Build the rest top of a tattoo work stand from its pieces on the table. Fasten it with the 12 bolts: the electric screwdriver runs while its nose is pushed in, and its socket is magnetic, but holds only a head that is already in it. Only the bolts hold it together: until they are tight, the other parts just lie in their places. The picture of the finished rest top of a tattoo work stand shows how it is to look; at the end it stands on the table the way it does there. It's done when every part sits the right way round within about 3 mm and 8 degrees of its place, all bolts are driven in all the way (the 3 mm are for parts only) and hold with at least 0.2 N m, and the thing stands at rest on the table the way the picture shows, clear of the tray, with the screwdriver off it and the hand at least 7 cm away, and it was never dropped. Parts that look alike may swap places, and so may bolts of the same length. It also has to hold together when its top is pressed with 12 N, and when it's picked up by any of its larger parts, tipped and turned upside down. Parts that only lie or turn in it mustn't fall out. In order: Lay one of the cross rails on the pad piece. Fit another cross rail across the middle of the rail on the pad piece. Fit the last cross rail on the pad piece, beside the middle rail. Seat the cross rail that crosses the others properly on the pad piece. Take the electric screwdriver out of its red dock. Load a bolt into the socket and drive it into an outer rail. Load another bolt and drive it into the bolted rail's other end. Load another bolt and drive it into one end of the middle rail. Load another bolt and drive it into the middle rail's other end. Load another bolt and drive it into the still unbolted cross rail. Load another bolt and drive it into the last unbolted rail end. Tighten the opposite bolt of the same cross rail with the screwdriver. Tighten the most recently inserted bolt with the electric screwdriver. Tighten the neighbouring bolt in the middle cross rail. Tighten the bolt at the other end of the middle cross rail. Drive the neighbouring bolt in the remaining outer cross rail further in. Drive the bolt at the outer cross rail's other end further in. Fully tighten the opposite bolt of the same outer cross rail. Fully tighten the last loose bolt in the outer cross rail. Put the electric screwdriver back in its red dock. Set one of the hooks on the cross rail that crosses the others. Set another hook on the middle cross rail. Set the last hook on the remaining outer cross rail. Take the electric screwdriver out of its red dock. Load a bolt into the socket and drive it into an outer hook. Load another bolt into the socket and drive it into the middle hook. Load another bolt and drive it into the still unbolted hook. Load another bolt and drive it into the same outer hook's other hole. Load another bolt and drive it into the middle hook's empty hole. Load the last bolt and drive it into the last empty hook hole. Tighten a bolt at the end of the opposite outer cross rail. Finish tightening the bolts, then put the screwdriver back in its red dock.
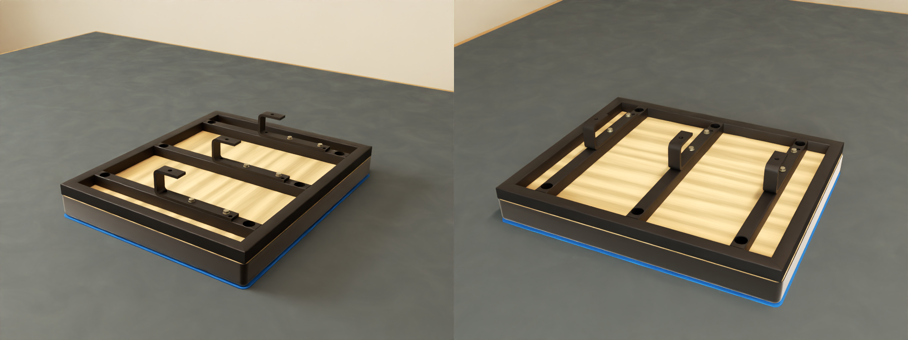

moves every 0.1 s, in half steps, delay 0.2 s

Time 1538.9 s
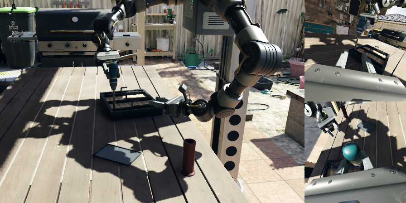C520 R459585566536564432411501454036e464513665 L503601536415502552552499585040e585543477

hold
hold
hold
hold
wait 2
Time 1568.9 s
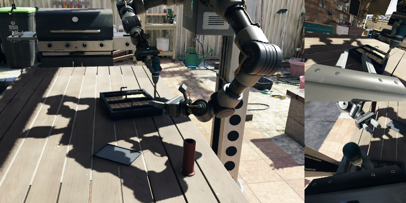C520 R506582583545564438419500442036e463518685 L503601536415502552552499585040e585543477

R500500500
R500504500500502500500
R502508500
R502510500
R500508500
R500506500
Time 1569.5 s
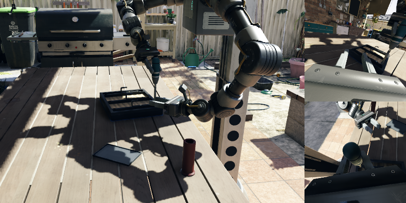C520 R507583583544564438418500442036e463518685 L503601536415502552552499585040e585543477

R500504500
hold
R500500502
hold
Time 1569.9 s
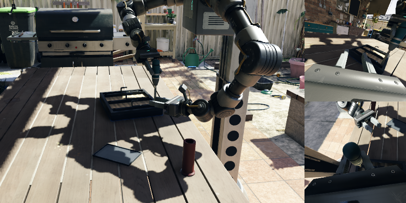C520 R507584583544564438418500442036e464520685 L503601536415502552552499585040e585543477

hold
hold
R500500500
R500508500
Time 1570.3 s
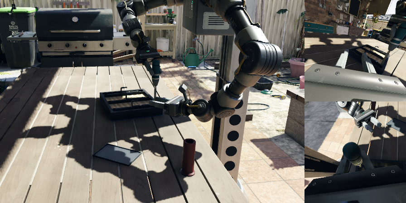C520 R507585583544564438418500442036e464520685 L503601536415502552552499585040e585543477

R500516500
hold
hold
R500502502
hold
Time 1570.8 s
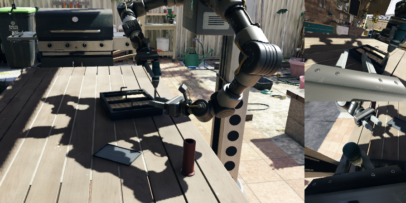C520 R507586583544564438418500442036e464521685 L503601536415502552552499585040e585543477

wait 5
R500500500500498500500
R500498502500492500500
R500494502500486500500
R502494500502488500500
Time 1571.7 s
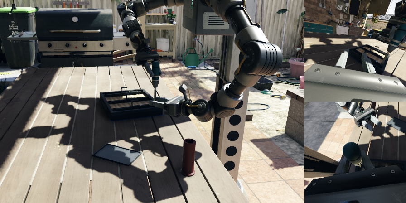C520 R507586583545564438419500441036e464521685 L503601536415502552552499585040e585543477

hold
R500496500
hold
hold
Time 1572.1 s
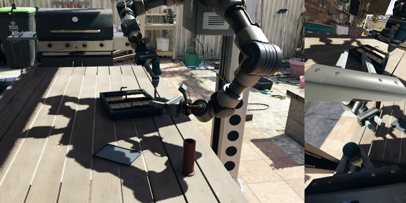C520 R507586583549565441423500436036e464519682 L503601536415502552552499585040e585543477

R500500502
R500512500
R500518500500502500500
R500506502e500500500
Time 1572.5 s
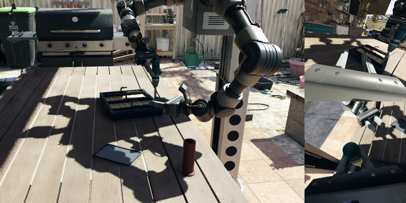C520 R507586583549564441423500436036e464520683 L503601536415502552552499585040e585543477

R500492502500502500500
R500488502
R500492500502502500500
hold
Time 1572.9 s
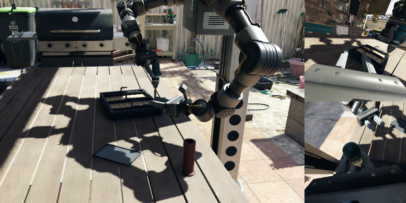C520 R507587583548564440422500437036e464520683 L503601536415502552552499585040e585543477

hold
hold
hold
hold
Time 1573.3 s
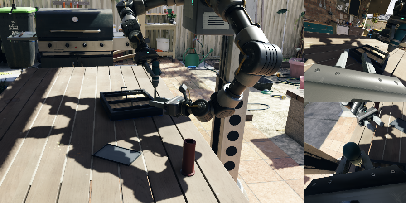C520 R507586583547565440422500438036e464519683 L503601536415502552552499585040e585543477

R500500502
R500512502500502500500
R500518502
R500504502500502500500
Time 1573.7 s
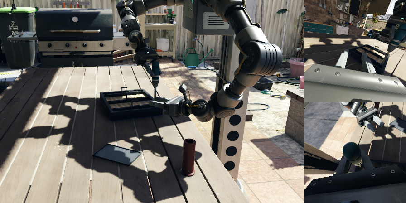C520 R507586583548564440422500438036e464519683 L503601536415502552552499585040e585543477

R500488500
R500488500502504500500
R500500500500498500500
R500502502
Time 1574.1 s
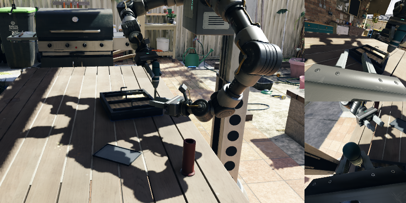C520 R507587583547564439421500439036e464520683 L503601536415502552552499585040e585543477

hold
hold
hold
hold
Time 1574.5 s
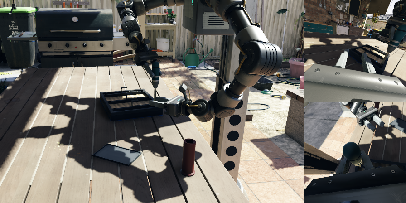C520 R507587583547564440422500438036e464520683 L503601536415502552552499585040e585543477

R500498500500498500500
R500494502500496500500
R500492500
hold
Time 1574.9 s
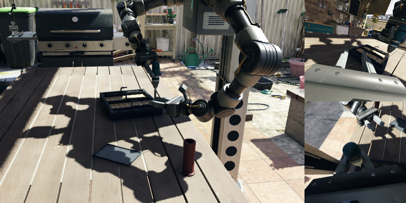C520 R507587583548564440422500437036e464520683 L503601536415502552552499585040e585543477

hold
hold
hold
R500498502
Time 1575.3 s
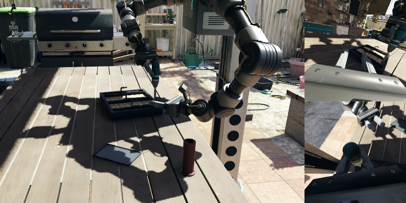C520 R507586583549564441423500437036e463519682 L503601536415502552552499585040e585543477

hold
R500500502
R500510500
R500518500
R500506500500502500500
R500490500
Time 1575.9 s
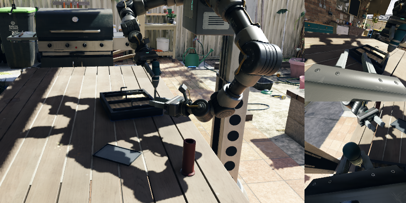C520 R507587583549564441423500437036e464520682 L503601536415502552552499585040e585543477

R500498500500500500500
hold
hold
hold
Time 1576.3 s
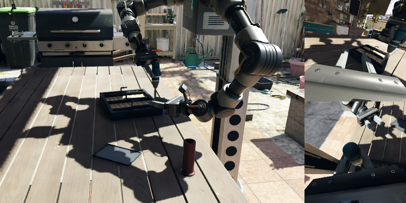C520 R507587583548564441423500437036e464520683 L503601536415502552552499585040e585543477

hold
hold
R500500500
R500490500
R500482500
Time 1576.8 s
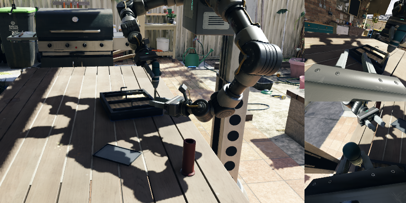C520 R507587583549564441423500436036e464520683 L503601536415502552552499585040e585543477

R500480500
hold
hold
hold
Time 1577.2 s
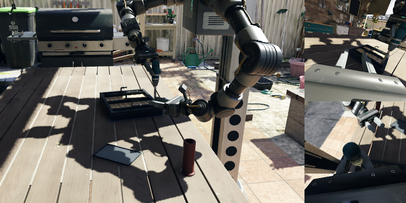C520 R507585583549564441423500436036e463518683 L503601536415502552552499585040e585543477

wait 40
R500494500
R500490500
R500482500
R498478500
R492476499
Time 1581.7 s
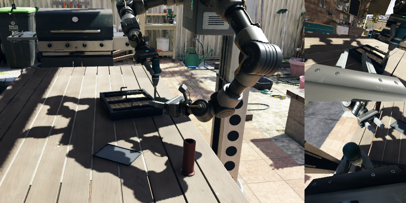C520 R507584583549564441423500436036e463518683 L503601536415502552552499585040e585543477

R485480495
R475486490
R471492489
R473496491
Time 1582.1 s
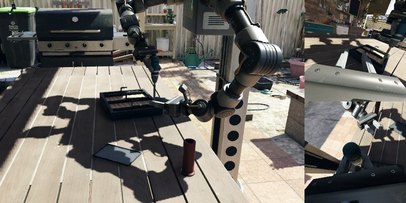C520 R505580582549564441423500436036e462514682 L503601536415502552552499585040e585543477

R483498494
R492498497
R498498500
hold
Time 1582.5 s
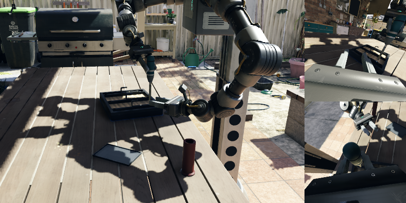C520 R500579581549564441423500436036e462514681 L502601536415502552552499585040e585543477

hold
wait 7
R500504502
R500512502
R500518502
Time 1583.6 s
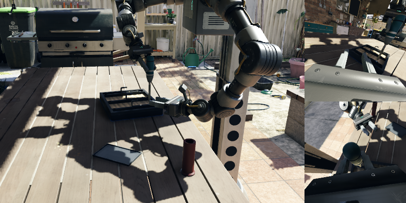C520 R500579581549564441423500436036e462514681 L503601536415502552552499585040e585543477

R502518502
hold
R502504502
hold
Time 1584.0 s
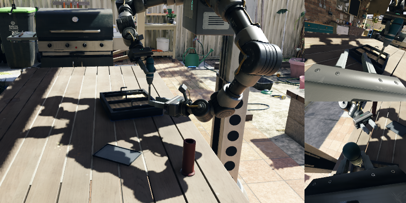C520 R500583581549564441423500436036e463516681 L503601536415502552552499585040e585543477

hold
hold
hold
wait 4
R500502502
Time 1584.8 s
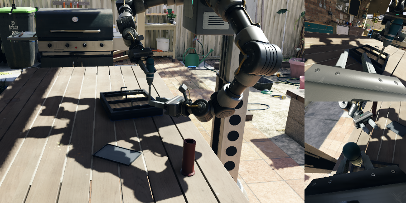C520 R500583581549564441423500436036e463516681 L503601536415502552552499585040e585543477

R500500502
hold
hold
hold
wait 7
